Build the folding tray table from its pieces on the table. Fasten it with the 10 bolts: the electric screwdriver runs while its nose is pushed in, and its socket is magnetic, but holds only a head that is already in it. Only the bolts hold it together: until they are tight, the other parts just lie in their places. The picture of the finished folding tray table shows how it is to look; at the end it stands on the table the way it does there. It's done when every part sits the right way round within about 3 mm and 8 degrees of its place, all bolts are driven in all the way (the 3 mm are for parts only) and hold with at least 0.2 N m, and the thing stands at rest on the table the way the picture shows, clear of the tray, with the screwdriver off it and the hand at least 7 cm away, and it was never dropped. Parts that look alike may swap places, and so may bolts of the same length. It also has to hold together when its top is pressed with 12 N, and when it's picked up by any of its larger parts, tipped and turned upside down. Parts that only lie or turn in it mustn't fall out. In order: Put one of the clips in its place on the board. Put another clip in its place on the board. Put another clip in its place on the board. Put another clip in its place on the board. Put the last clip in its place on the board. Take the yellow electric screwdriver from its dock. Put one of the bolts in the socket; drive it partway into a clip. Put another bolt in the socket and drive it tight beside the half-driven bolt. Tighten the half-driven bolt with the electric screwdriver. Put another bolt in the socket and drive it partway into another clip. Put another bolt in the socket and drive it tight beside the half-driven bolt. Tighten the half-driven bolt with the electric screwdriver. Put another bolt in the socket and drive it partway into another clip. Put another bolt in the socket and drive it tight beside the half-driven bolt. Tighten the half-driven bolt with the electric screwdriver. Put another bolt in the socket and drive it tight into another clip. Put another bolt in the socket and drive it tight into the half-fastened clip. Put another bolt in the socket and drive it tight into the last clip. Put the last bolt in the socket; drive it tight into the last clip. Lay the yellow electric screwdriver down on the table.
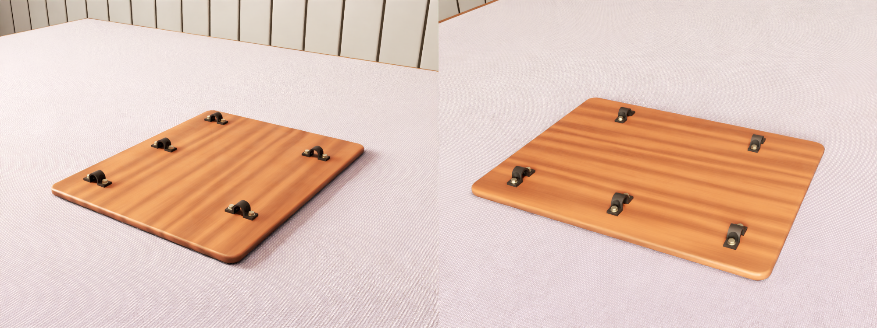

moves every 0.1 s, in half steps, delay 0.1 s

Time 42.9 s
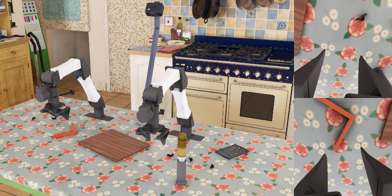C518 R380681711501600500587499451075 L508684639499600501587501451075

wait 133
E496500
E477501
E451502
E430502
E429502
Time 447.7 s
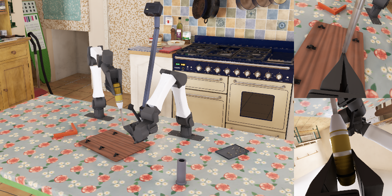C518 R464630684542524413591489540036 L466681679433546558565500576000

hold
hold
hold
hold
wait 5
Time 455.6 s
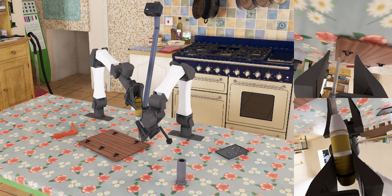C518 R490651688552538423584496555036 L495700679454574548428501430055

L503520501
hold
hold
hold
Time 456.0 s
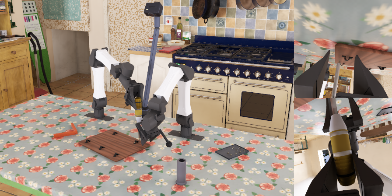C518 R490651688552538423584496555036 L495703679454574549428501431055

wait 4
L502508499501500497500
hold
L500510500501500497500
L502512499501500497500
L503512498503500496500
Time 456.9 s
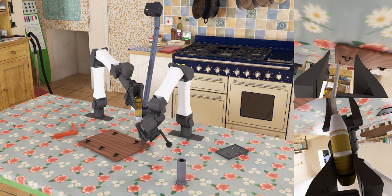C518 R490651688552538423584496555036 L495703679455574549428502431055

L504512500
L507514501502500495500
L512516500502500492500
L517520502503500489500
L520524503502500487500
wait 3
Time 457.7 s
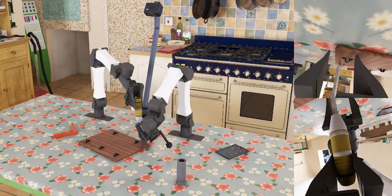C518 R490652688552538423584496555036 L495704679455574550428504431055

hold
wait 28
R501440474477502488500
R500440475
R498440476477500488500
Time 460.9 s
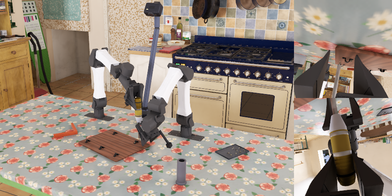C518 R490652687552538423584496555036 L495704679455574550428504431055

R499438478
R500434479
R503432480
R506432483478498485500
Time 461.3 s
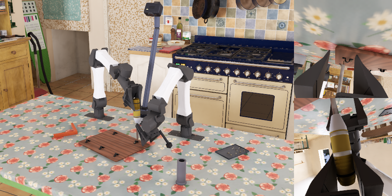C518 R488652686551538423584497554036 L495704679455574550428504431055

hold
hold
R507432484
hold
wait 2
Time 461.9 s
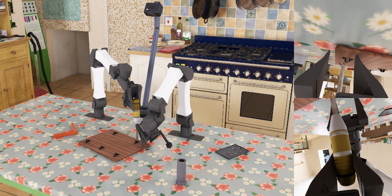C518 R488652686551538423584497554036 L495704679455574550428504431055

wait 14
R507432484478500485500
R507434484479502484500
R508436486481502483500
R507436487481502483500
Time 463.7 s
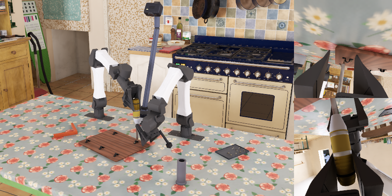C518 R488653686551538423584496554036 L495704679455574550428504431055

R506436485481502483500
hold
hold
hold
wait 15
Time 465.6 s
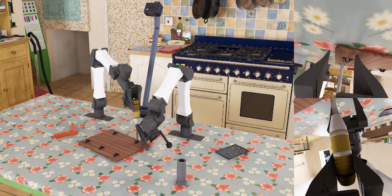C518 R488653687551539423584495554036 L495704679455574550428504431055

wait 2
R507430484
R509424483
R509418483477500483500
R508412482474500482500
R510410481
R512422480478502485500
R512432480
R511434478479500487500
R511436478
R513440479481500487500
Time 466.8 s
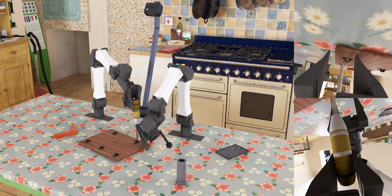C518 R488653686551539423584495553036 L495704679455574550428504431055

R512442477
R512444477
R512442477481500487500
R512446477
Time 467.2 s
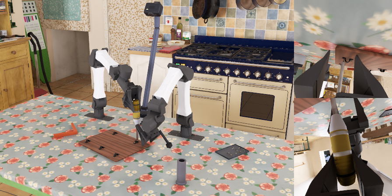C518 R488654686551539423584495554036 L495704679455574550428504431055

R514448476
R514452476484500488500
R512454477
R512458477485500490500
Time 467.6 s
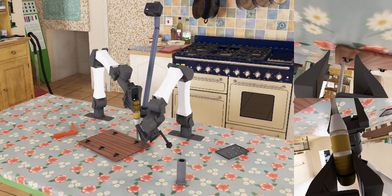C518 R488654686551539423584495554036 L495704679455574550428504430055

R512460477
hold
hold
hold
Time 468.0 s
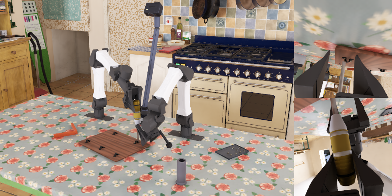C518 R489654685551538423584495554036 L495704679455574550428504430055

hold
hold
hold
hold
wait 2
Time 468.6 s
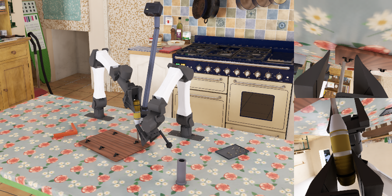C518 R489654685551538423584495554036 L495704679455574550428504430055

hold
hold
hold
hold
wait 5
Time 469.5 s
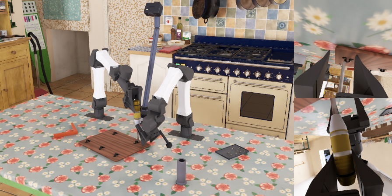C518 R489654685551538423584495554036 L495704679455574550428504430055

hold
hold
R511460482
R507436484481500487500
R500402488474502482500
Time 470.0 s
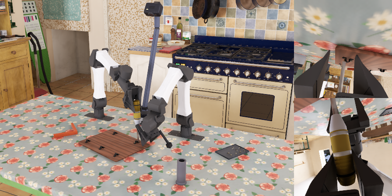C518 R489654685551538423584495554036 L495704679455574550428504430055

R501398493473502481500
R500404496478502481500
R500412496479502482500
hold
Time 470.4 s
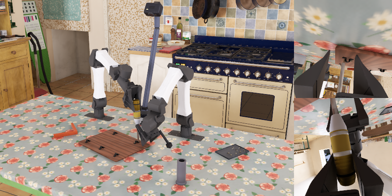C518 R488653686551538423585494553036 L495704679455574550428504431055

R501414490
hold
hold
hold
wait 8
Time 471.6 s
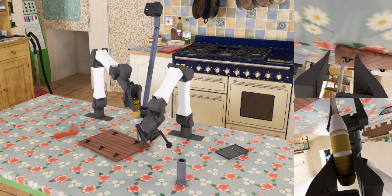C518 R488653686551537423585494553036 L495704679455574550428504430055

hold
hold
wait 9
R503416489
R504418486476500486500
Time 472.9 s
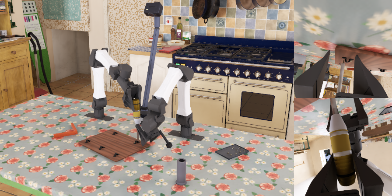C518 R488653686551537423585494553036 L495704679455574550428504430055

R506420485
R506420483
R508424482
R510432481479500487500
R510434481
R510436481
R511438478
R511440478481500487500
R512444477
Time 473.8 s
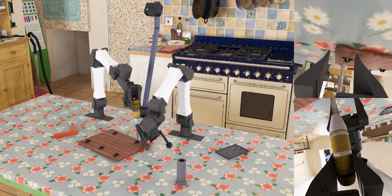C518 R488653686551538423584495553036 L495704679455574550428504430055

R512444477
R512442477
R512442477481500487500
R512444477
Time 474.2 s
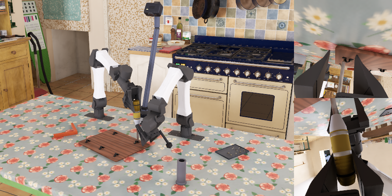C518 R488654685551539423584495553036 L495704679455574550428504430055

R512446477
hold
hold
hold
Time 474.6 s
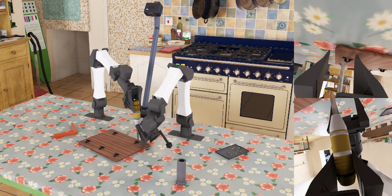C518 R488654685551538423584495553036 L495704679455574550428504430055

hold
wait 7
R513448479482500489500
hold
hold
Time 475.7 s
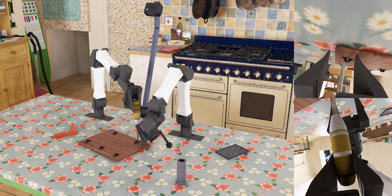C518 R489654685551538423584495554036 L495704679455574550428504430055

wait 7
R512444480
R509424483478502485500
R505402488471502482500
R503404489473502481500
R503414494478502481500
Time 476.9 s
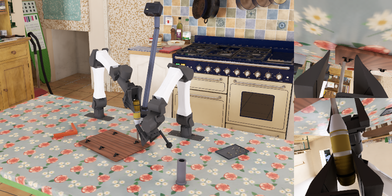C518 R489654685551538423584495553036 L495704679455574550428504430055

hold
R502418492
R507424487477500483500
R511432482479500487500
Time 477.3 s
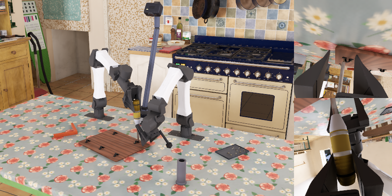C518 R488653685551538423585494553036 L495704679455574550428504430055

R513432481
R511434478
R511438478
R513440479480500486500
R510442476481500487500
R513444479
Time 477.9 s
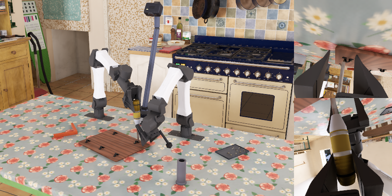C518 R488654685551538423585494553036 L495704679455574550428504430055

R513446479
R512448477482500489500
hold
hold
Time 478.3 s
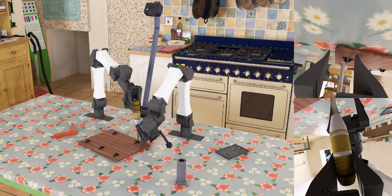C518 R488654685551538423585494553036 L495704679455574550428504430055

hold
hold
hold
hold
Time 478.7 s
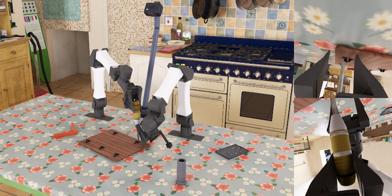C518 R488654685551538423585494553036 L495704679455574550428504430055

hold
hold
hold
hold
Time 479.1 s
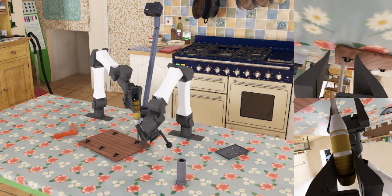C518 R488654685551538423585494553036 L495704679455574550428504430055

hold
hold
hold
hold
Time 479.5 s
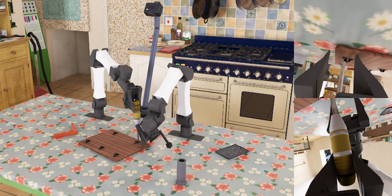C518 R488654685551538423585494553036 L495704679455574550428504430055

hold
hold
hold
hold
